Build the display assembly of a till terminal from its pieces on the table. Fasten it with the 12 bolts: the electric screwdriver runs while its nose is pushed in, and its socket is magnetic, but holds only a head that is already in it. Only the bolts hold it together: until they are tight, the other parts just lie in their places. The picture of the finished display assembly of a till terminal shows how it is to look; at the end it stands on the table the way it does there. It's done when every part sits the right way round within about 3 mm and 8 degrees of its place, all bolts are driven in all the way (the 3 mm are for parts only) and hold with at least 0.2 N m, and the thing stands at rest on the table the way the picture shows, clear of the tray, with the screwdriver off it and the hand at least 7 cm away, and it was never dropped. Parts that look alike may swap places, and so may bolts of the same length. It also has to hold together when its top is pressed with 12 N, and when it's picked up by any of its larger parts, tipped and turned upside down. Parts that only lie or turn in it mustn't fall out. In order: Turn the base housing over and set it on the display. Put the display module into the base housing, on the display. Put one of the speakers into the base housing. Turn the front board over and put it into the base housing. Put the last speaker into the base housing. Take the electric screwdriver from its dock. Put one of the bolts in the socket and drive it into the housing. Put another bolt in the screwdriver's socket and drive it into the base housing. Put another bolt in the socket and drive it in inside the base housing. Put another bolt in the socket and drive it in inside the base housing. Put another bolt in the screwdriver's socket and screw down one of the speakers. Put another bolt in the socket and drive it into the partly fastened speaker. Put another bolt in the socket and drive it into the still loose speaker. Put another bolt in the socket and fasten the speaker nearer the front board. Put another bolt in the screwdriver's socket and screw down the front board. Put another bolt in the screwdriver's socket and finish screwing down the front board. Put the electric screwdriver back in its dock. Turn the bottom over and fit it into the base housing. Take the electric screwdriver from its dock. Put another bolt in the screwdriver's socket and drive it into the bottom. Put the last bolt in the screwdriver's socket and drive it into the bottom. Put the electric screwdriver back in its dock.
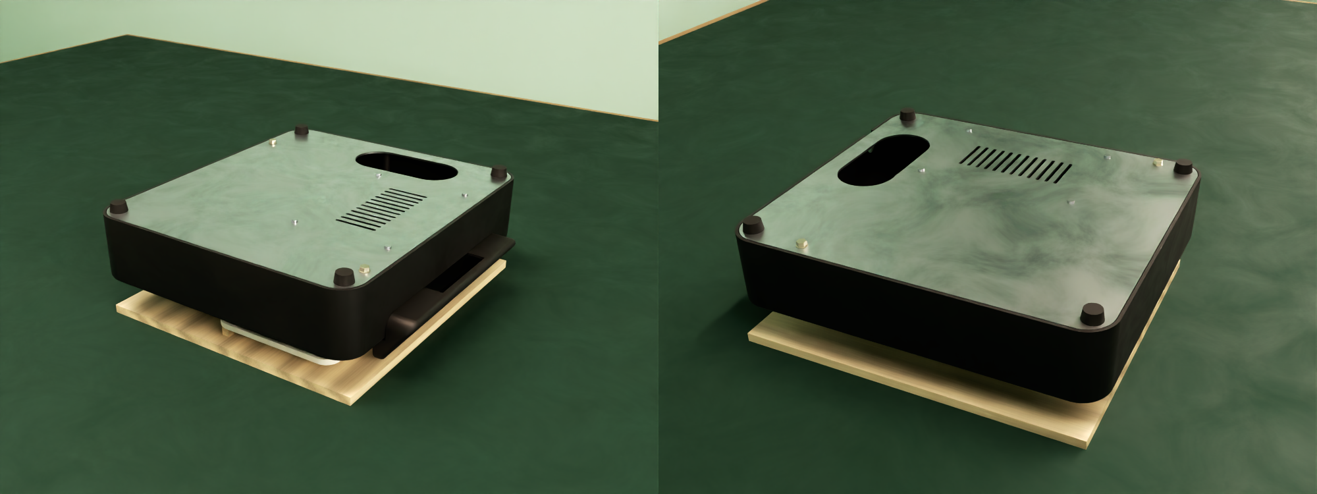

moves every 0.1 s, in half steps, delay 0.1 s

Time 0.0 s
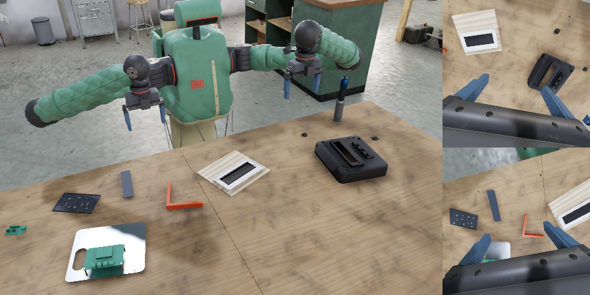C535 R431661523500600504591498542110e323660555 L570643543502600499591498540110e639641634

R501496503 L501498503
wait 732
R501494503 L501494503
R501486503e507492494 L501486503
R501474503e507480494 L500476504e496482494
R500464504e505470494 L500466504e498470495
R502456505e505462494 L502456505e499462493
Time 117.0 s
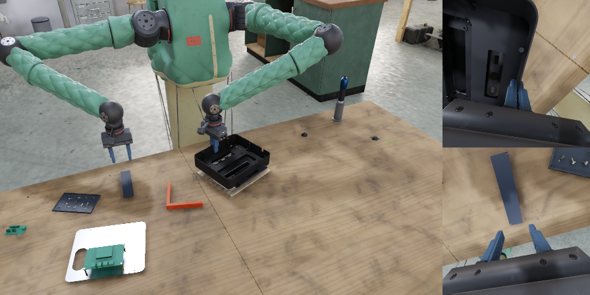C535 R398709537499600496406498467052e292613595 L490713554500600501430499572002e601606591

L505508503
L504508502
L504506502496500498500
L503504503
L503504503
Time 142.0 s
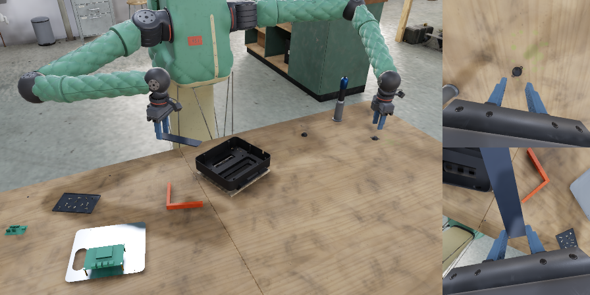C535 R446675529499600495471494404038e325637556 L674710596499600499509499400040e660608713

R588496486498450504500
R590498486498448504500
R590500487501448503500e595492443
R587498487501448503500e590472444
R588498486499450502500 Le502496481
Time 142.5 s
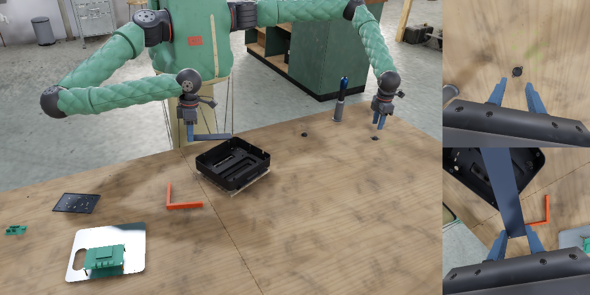C535 R474675524498600494526495404038e355640536 L674710596499600499509499400040e660608714

R588512486501450503500e598508459
R583528488501450503500 Le500496480
R569548490501458503500
R553550491499470502500
R532564497500480500500
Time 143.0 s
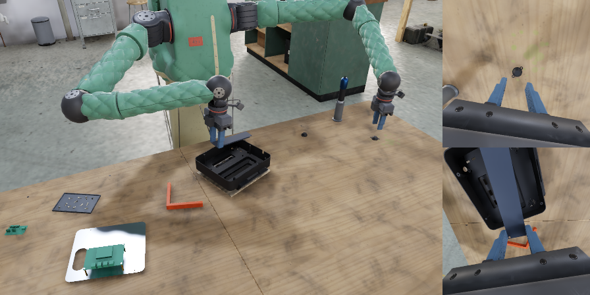C535 R495682520497600494563497422038e373642530 L674710596499600499509499400040e660607713

R521570498500488500500
R507568499
R502566501498498499500
R500554500
R497538501
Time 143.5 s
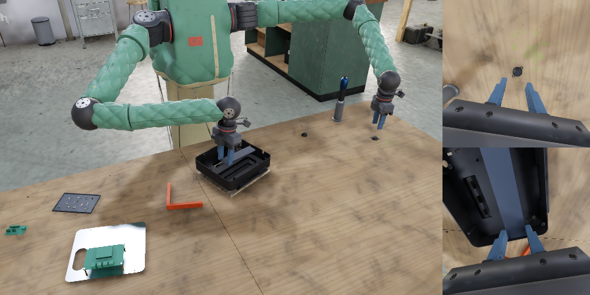C535 R501701519496600494571498430038e379650530 L674710597499600499509499400040e660607714

R497522501
R497510501
R497504501
hold
hold
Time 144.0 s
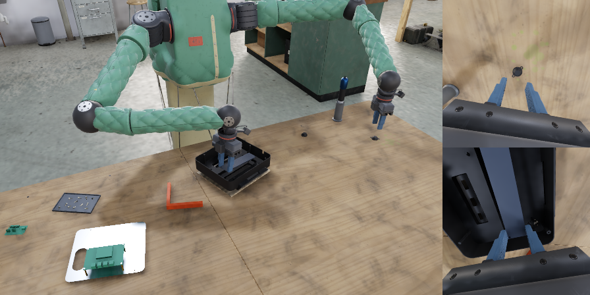C535 R501708519497600493571498430038e378653531 L674710597499600499509499400040e660607714

hold
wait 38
R497502501503500499500
R497518501
R497530503500500500500
R497532503
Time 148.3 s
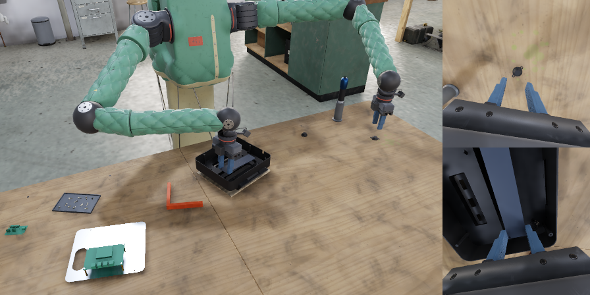C535 R501712520497600494571498430038e378655532 L674710597499600499509499400040e660607714

R499526502
R499518502
R497510501
R497502501
hold
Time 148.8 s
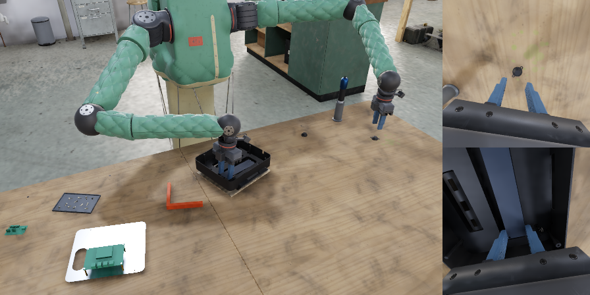C535 R501716520497600494571498430038e379657532 L674710597499600499509499400040e660607714

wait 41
R497500501
R498502499
R498502499
R499502502
hold
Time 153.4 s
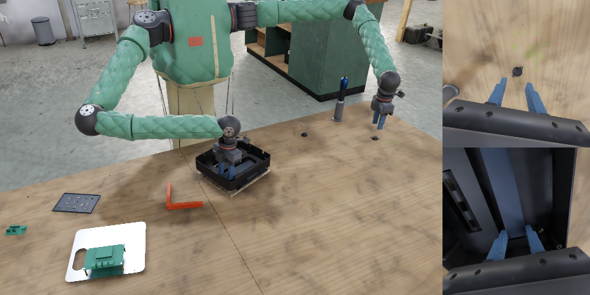C535 R501718519497600494571498430038e379657532 L674710597499600499509499400040e660607714

hold
hold
hold
hold
hold
R497498501
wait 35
R497498501500500500514
R497498501500500500506
hold
hold
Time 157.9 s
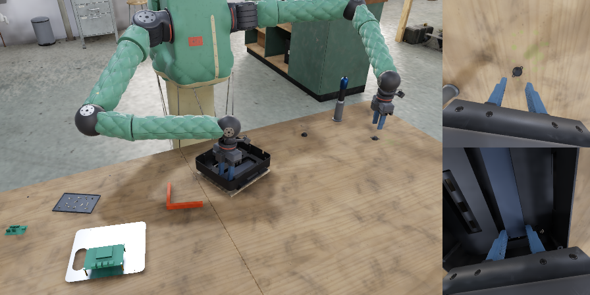C535 R501718520497600494571498430048e379657532 L674710597499600499509499400040e660607714

hold
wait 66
R497496501
R497480501 L497508501
R499458502 L497522503
R496436500500502500500 L497534501
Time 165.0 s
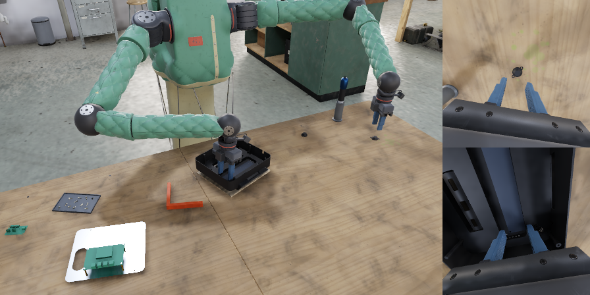C535 R501715519497600494571498430044e379657532 L674712597499600499509499400040e660607713

R489420499500504500500 L498540499
R468426492499516497500 L497534501
R442440487499534497495 L497524501
R418468478499546497500 L497512503
R407492472498554495500 L497504501
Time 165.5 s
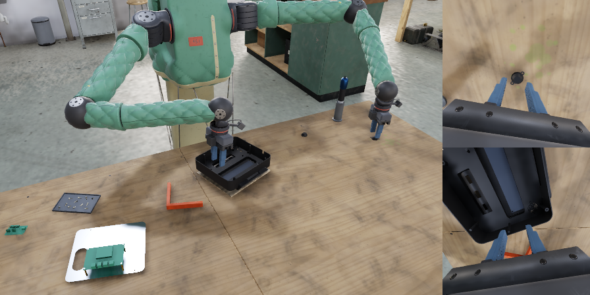C535 R492698517497600494557497418039e372649532 L674722596499600499509499400040e660610710

R400502469498558495500
R402504470497558497500
R402504470497558497500 L499498502
R403506473497556497500
R403504471497558497500
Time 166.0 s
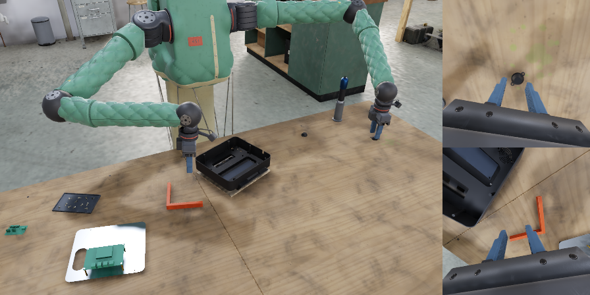C535 R463699508497600493500493400039e344647544 L674723597499600499509499400040e660610709

R401504472497558497500e436482539
R402504470498556495500
R399504471500558496500
R403506473499558497500
R403506471497558497500
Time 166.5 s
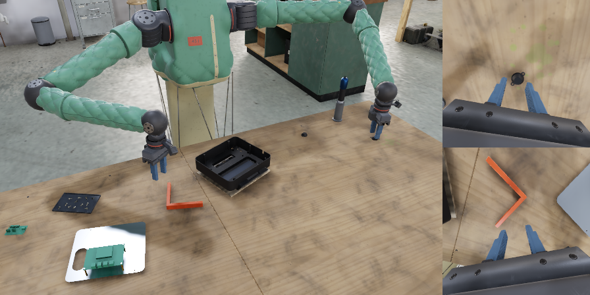C535 R439701501497600493451493413039e328642555 L674722597499600499509499400040e660610709

R405504472497556497500
R402504470499556497500
R403502471499556497500
R401504472499558497500e465474532
R402504470499558497500
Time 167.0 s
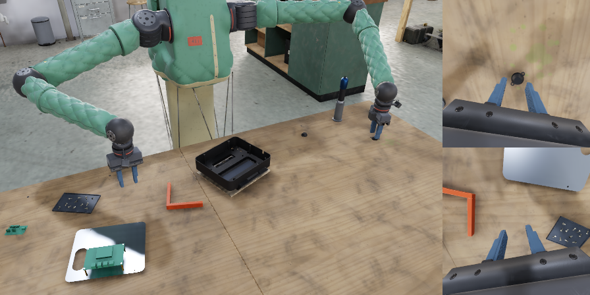C535 R410703491496600494410494457039e311634569 L674722596499600499509499400040e660610709

R402504470499558497500
R403506471499558497500
R403504471499558497500
R402504470498558499500
R403504471498558499500
